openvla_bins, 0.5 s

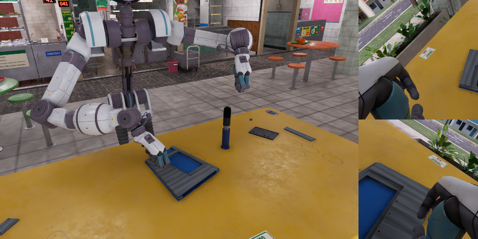R -89 205 1099, 12 87 48, 71 26 -66, 4, tips 24 40 134, 26 76 137, 8 54 92. L 285 -134 1162, 3 91 42, -10 -42 90, 2, tips 24 -42 134, 26 -75 136, 9 -54 92. Base. Camera 1458, -3 -91 -42

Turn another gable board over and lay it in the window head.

128 128 128 128 128 128 175 126 88 138 125 167 136 128 128 128 128 128 128 128 128 128 6 128 128 128 128 128 128 128 128 128 128 128 128
